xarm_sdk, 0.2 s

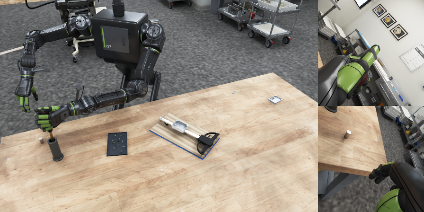R 496 -324 86, 0 -2 -100, 98 20 0, 84, tips 15 -3 124, 24 97 125, 6 96 125, -10 40 66, -21 39 59. L 701 -94 249, 31 -94 9, -95 -32 -4, 0, tips 67 -95 80, 23 -56 87, 5 -50 85, -12 -50 84, -31 -61 85. Base. Camera 1300 619 907, -75 -23 -62, -30 96 1
right.set_servo_cartesian([495.7, -323.6, 86.4, -179.7, 0.9, 101.3])
right.set_gripper_position(745)
right.move_thumb(14.9, -2.8, 124.5)
right.move_index(23.5, 96.6, 125.3)
right.move_middle(6.2, 96.0, 125.3)
right.move_ring(-9.8, 40.0, 65.8)
right.move_little(-21.1, 39.3, 59.3)
left.set_servo_cartesian([700.8, -94.2, 248.6, -26.2, -84.2, 134.8])
left.set_gripper_position(0)
left.move_thumb(67.4, -94.5, 79.7)
left.move_index(22.8, -55.6, 87.3)
left.move_middle(4.9, -50.0, 85.1)
left.move_ring(-11.9, -50.3, 84.1)
left.move_little(-30.5, -60.9, 85.1)
base.move(0.0, 0.0, 0.0)

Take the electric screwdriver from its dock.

right.set_servo_cartesian([495.8, -323.2, 86.4, -179.7, 0.9, 101.3])
right.set_gripper_position(747)
right.move_thumb(14.9, -3.0, 124.4)
right.move_index(23.4, 95.8, 125.2)
right.move_middle(6.1, 96.2, 125.3)
right.move_ring(-9.8, 40.0, 65.9)
right.move_little(-21.1, 39.7, 59.0)
left.set_servo_cartesian([701.6, -93.8, 283.4, -25.0, -84.3, 133.8])
left.move_thumb(64.6, -95.9, 80.0)
left.move_index(21.9, -54.1, 84.5)
left.move_middle(4.9, -49.1, 82.9)
left.move_ring(-11.9, -49.4, 81.2)
left.move_little(-30.5, -60.2, 84.5)
base.move(0.0, 0.1, 0.0)
